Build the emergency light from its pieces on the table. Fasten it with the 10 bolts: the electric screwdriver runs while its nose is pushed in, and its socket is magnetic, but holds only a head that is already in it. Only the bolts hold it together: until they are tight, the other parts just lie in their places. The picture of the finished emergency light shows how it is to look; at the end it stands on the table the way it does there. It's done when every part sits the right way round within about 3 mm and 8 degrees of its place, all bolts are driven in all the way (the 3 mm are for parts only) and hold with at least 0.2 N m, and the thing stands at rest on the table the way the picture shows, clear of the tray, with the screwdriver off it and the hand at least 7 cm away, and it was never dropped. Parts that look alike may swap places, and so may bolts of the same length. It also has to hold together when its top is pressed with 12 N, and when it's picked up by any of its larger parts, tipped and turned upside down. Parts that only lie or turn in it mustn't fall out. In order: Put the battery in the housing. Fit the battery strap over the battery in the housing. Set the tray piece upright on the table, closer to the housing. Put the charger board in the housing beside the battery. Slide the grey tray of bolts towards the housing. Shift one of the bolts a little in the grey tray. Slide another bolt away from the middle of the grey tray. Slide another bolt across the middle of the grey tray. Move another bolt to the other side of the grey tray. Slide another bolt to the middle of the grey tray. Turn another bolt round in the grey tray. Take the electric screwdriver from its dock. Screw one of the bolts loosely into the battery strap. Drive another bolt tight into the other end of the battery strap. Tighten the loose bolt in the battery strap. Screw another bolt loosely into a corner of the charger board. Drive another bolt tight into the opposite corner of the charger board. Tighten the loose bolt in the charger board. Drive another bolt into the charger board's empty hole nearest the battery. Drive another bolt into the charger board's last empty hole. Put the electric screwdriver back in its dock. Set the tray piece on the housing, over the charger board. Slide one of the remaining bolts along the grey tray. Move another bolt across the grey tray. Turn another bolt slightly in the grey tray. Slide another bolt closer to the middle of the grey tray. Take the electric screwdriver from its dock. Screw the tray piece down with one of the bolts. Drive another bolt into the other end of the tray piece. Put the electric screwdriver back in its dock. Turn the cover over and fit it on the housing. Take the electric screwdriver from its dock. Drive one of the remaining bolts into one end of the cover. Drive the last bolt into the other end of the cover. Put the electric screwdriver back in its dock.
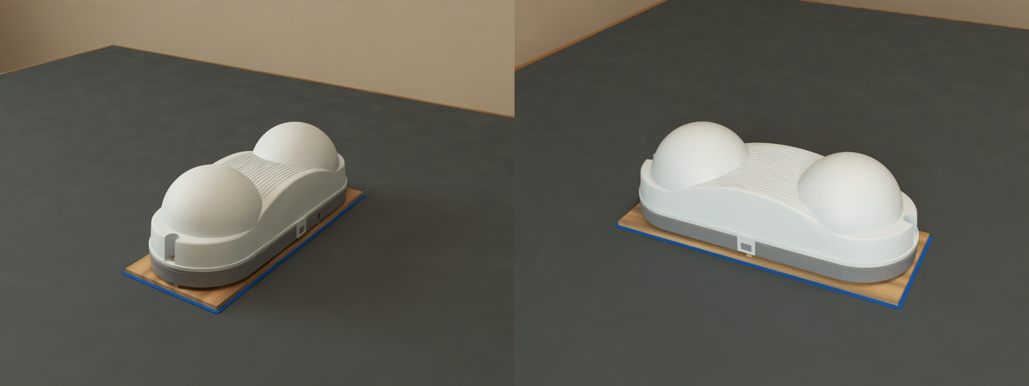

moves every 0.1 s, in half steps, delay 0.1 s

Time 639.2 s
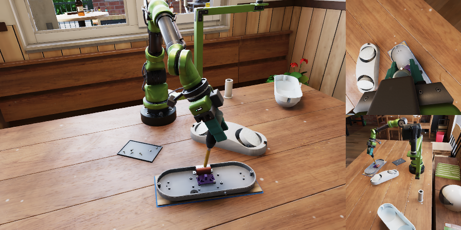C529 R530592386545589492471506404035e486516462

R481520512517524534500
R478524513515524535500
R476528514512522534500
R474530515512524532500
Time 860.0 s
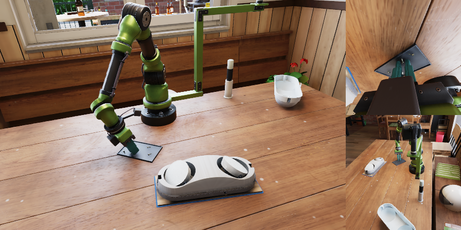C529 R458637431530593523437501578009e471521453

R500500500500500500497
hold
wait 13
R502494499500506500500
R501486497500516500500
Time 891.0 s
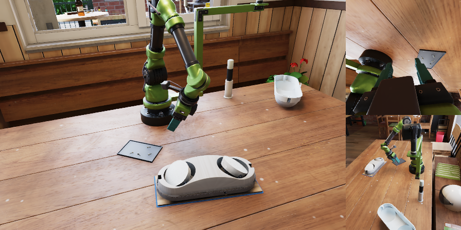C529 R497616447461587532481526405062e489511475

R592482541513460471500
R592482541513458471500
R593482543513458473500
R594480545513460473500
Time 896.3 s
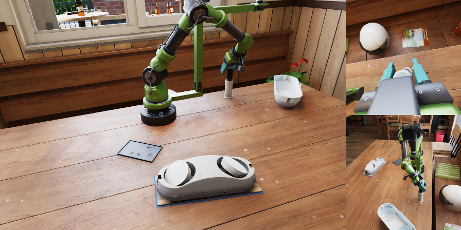C529 R568604552482579558595500530042e520522483

R500500500500500500465
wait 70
R500498500
R500486500
R502468499
R504452494505500502500
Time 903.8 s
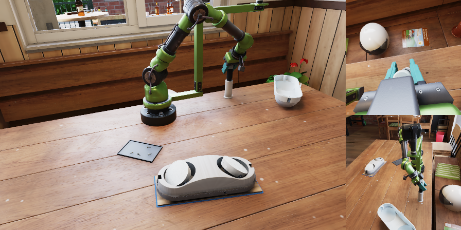C529 R568603552482579558595500530035e520521483

R504440489511500504500
R504434485515500504500
R504434480518500505500
R507436479519500506500
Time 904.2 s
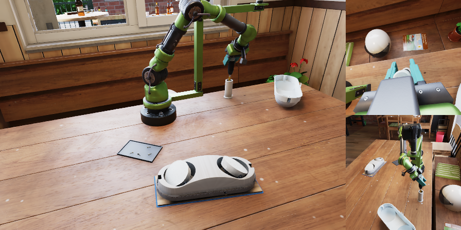C529 R568591550480574564595500530035e515519481

R506438477516500505500
R497438470509500504500
R486440462503500505500
R471462450497504508500
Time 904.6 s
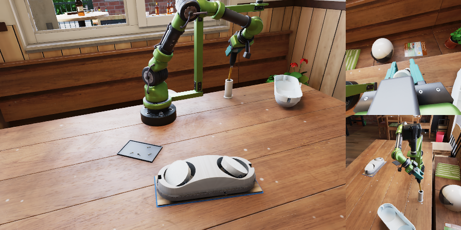C529 R569577545478566572596500530035e512518477

R459484440494506514500
R456502435490508521500
R459514435489510523500
R462520436487510524500
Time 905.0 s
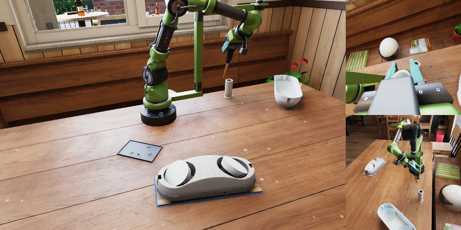C529 R561572532474567570596511525035e502514477

R460522437487510527500
R458524438486512525500
R459528435486512525500
R458530434486510525500
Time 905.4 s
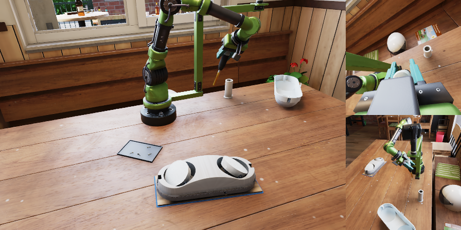C529 R554576520469567567595528516035e497512477

R456530435485510523500
R456532435483512524500
R456534435483512524500
R455534433482512522500
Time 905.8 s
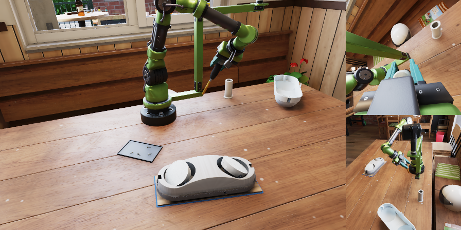C529 R543583504462569562588547502035e494512476

R455534431482510522500
R454536429482510522500
R452536430482512522500
R452536430481512521500
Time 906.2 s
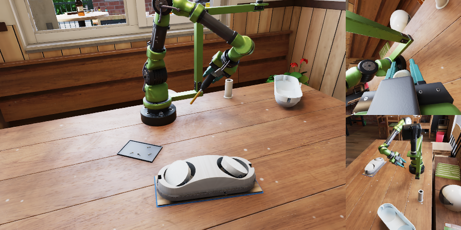C529 R533591489456569557578561487035e493513473

R452536430481512521500
R452538430481512521500
R451538428481512521500
R448538427480510519500e505510478
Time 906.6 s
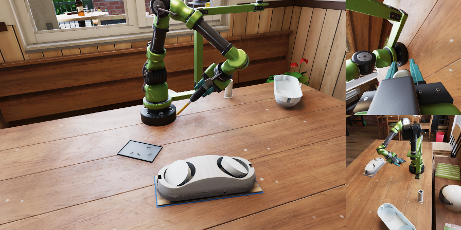C529 R523599474450570552566569471035e493514468

R446538426480510519500
R445540425480512519500
R446540422478512518500
R446540426479510517500
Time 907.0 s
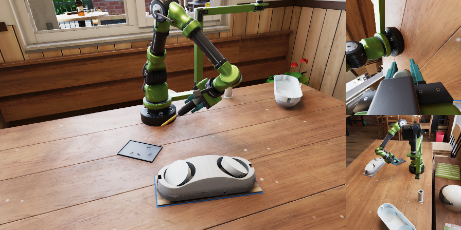C529 R511608457444569547553572456035e493517462

R447540433482508513500
R447540443485506510500
R451536455490504507500
R458534469496502504500
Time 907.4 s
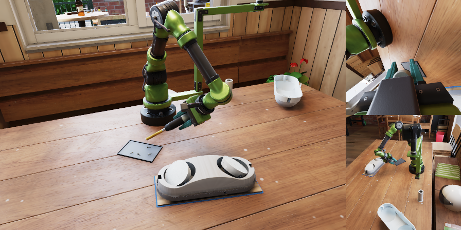C529 R499617442440569541542570443035e493521455

R466532481496502502500
R473528491
R480522496
R490510498
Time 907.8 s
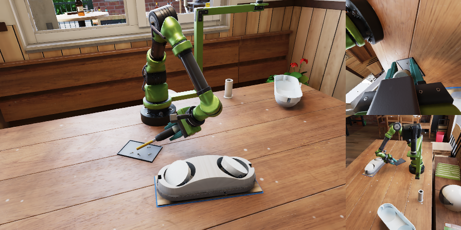C529 R491624438440569540540570440035e491524450

hold
hold
hold
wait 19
R499502503499498503500
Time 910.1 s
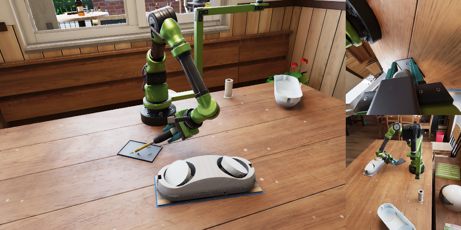C529 R490626437440569540540570440035e491525449

R496506506500494500500
R494508505500494500500
R492504502
R491500500
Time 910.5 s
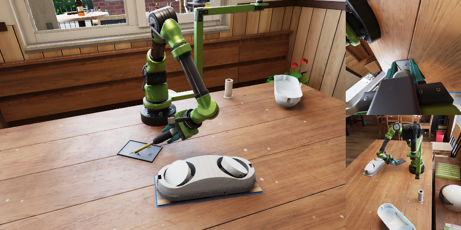C529 R489627438438569538541570441035e491525449

R491498500500500500500
R490498498
R487498497
R487500495
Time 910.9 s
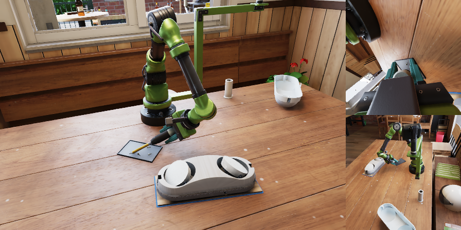C529 R486627438438569538541570441035e491525450

R486500494500504500500
R485498487500510500500
R486498476500520500500
R488500470500526500500
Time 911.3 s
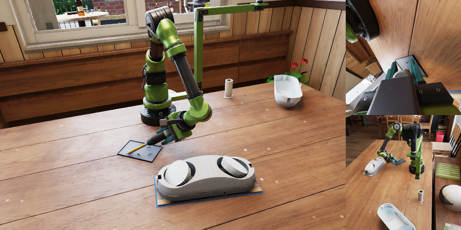C529 R483627436441569542538570439035e489525449

R488500472500526500500
R487500478500520500500
R488500488
R489500496
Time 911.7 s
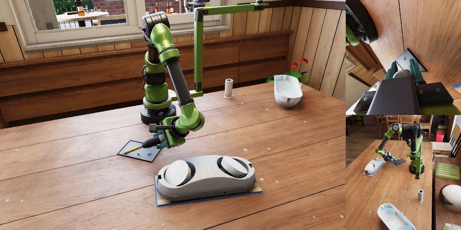C529 R480627430449569552527570434035e486528445

R489500501
R491500500497502499500
R496500491494510501500
R497500486489516501500
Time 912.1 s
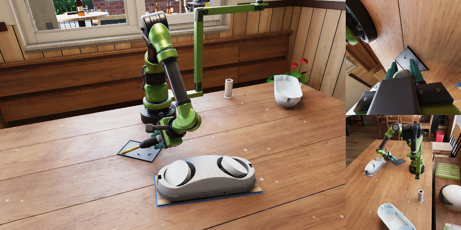C529 R478627430449569551526569432035e485528445

R498502487481516503500
R501502493475512504500
R499504494469512504500
R500504491467514505500
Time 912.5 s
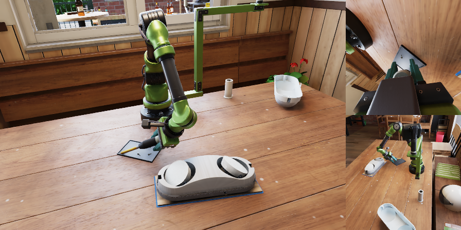C529 R478628428454576546516558420035e484526447

R500502491467516505500
R502502490464514504500
R500502491464514504500
R500502491467514505500
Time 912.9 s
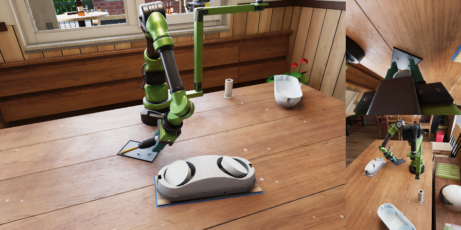C529 R478629426456585530503535406035e483521453

R500500491467514505500
R500500491470512503500
R500500496484506504500
R499498498496502502500
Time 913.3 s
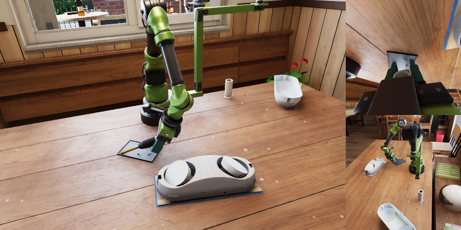C529 R478629425456588515492513401035e484517459

R499498498500500500500
hold
hold
R500500500
hold
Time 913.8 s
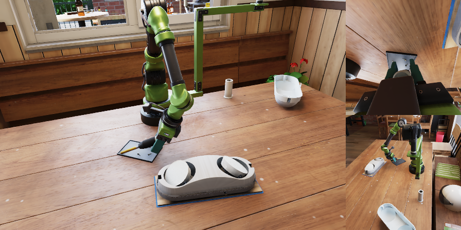C529 R478629424456588515492513401035e484517460

hold
hold
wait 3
R502496499
R502492499
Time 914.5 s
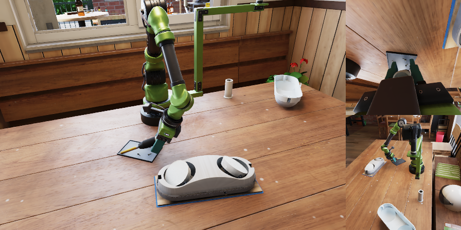C529 R478629424455588515492513401035e484517460

R508490503
R517492512
R522492518
R524494517
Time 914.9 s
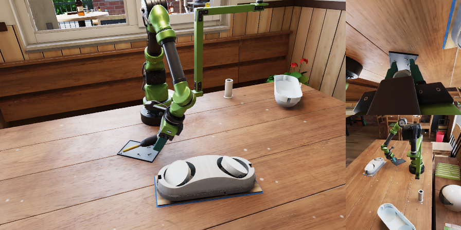C529 R481628426456588515492513401035e485516461

R520496513
hold
hold
hold
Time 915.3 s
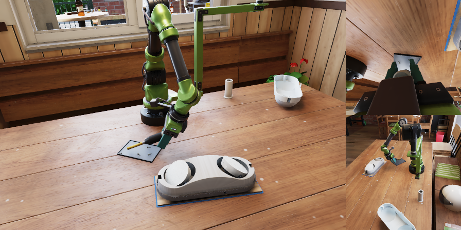C529 R484627428456588515492513401035e486516463

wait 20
R501494493498506501500
R500484478496520502500
R498480461496534504500
R496484451494540505500
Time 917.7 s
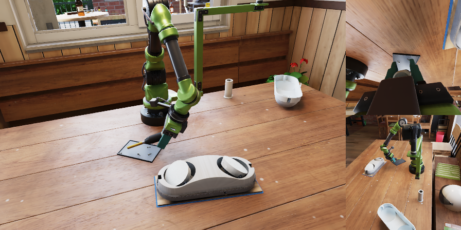C529 R484626427456588516488512401035e486516462

R491490446494544505500
R488494448492546506500
R484496450492544506500
R482498451492544506500
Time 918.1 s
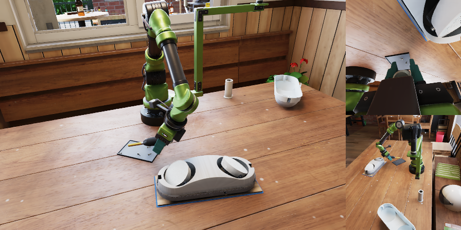C529 R482623415460588527453506412035e486521454

R479498453495544507500
R475498454495544507500
R472498458495546507500
R469498464496546509500
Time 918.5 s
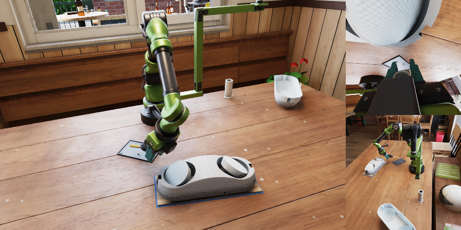C529 R478623404467587536426499433035e485527446

R468498467496544509500
R464498469496544509500
R462498472496544509500
R462500477497544508500
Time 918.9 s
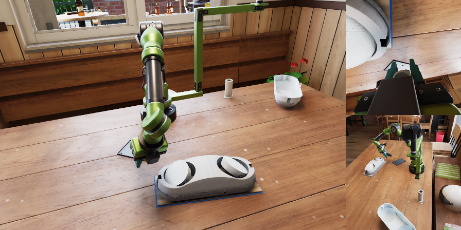C529 R471623396475587543408492463035e482534439

R462500481498544510500
R460500486498544510500
R460500491498544510500
R460498495500546509500
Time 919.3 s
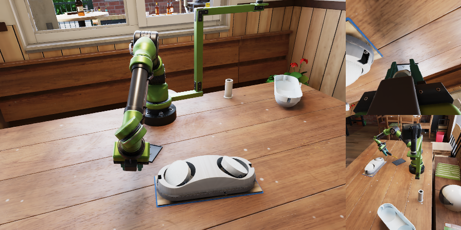C529 R462623392485586548401485497035e478539434

R462498499500544509500
R462500503500544509500
R462500510503544510500
R464500513503544510500
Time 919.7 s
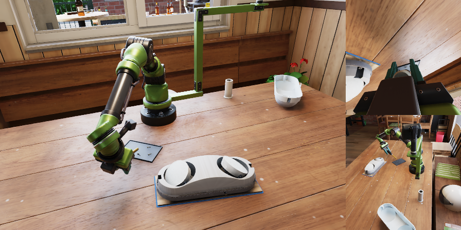C529 R453623392496586551407478530035e472543432

R468500516503544510500
R470500521504546509500
R470500526504546509500
R472502529504544509500
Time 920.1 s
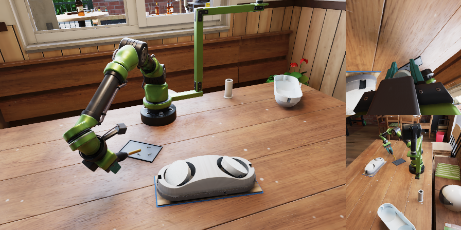C529 R446623395508585552425470560035e467544432

R475502535504544509500
R482506540506544508500
R491512536505536506500
R505518524504518503500
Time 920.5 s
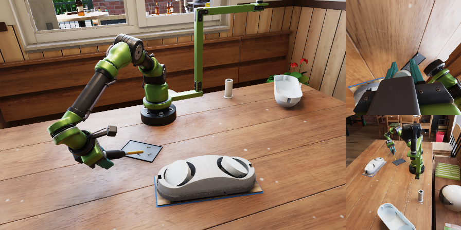C529 R441624403520584550452464580035e464541434

R511516513
R506508504
hold
R500500500
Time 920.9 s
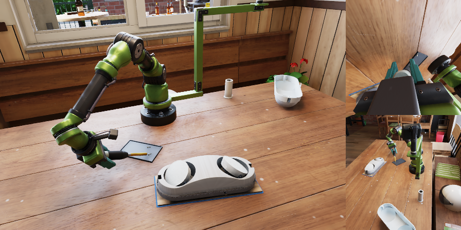C529 R442627406523584550460462583035e465540434

hold
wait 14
R500502500
R503506501499502498500
R506506504
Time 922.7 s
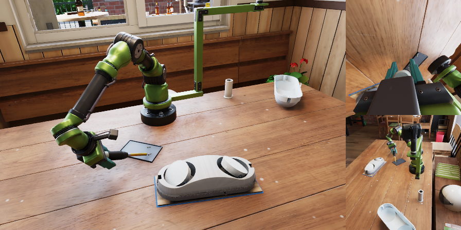C529 R442628406523584550459462583035e464541434

R506502504
R509500504
R510498506
R510498506
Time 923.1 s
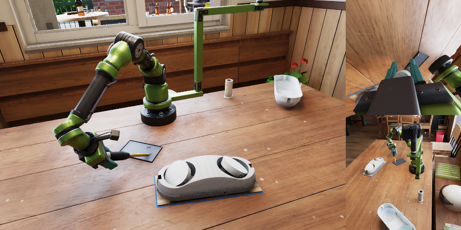C529 R443629407524584549460462583035e465540435

R512498510500502500500
R513500513
R513500513502502499500
R512500512502504499500
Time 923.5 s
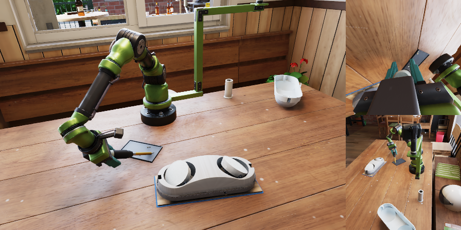C529 R446629409524584549461462584035e467538436

R512498512500504500500
R517498507500496500500
R523498497500486500500
R532498488500474500500
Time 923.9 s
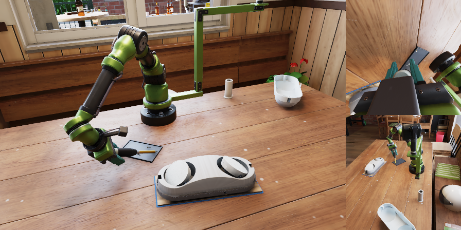C529 R449629412525584549461462584035e468536437

R538498481500466500500
R536500482500470500500
R527500491502480499500
R517500498499490498500
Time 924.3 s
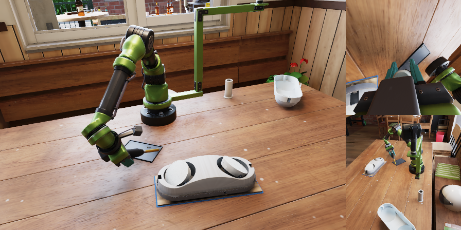C529 R456629409513584553444462573035e474536437

R511500504
R513500503498496496500
R518500496497490495500
R516498492492488488500
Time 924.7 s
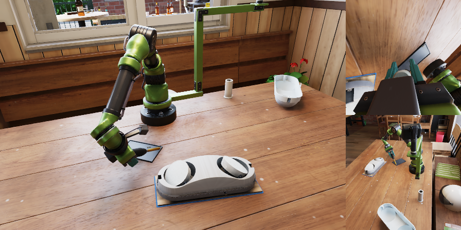C529 R459629409509584554438462569035e476535437

R513500496487490482500
R510500497484490477500
R512502496483488470500
R512502496482488469500
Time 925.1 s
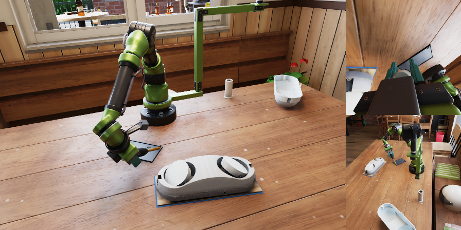C529 R461629407512587548427476564035e475533439

R512500496482488469500
R514498497480488468500
R514498497481486467500
R514498497482486469500
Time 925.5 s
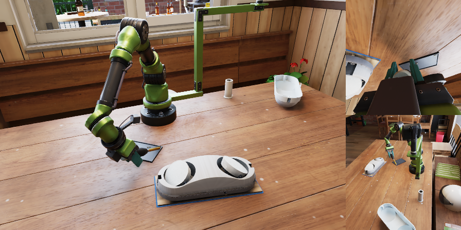C529 R462629406526589537417502556035e468530443

R513498498482488469500
R511498499488492475500
R507500501496498487500
hold
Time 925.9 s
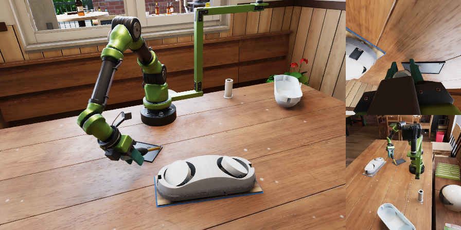C529 R464629405540587529414525544035e462529445

hold
hold
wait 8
R507500501495498489500
R513498498487492478500
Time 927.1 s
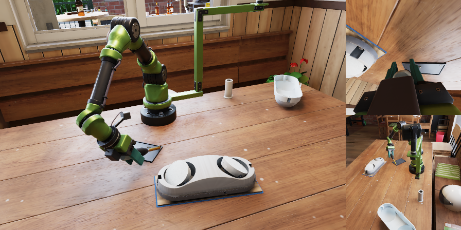C529 R464629405542586528414527543035e462529445

R514498497483488470500
R514498497480488470500
R513496498480488470500
R513496500480488468500
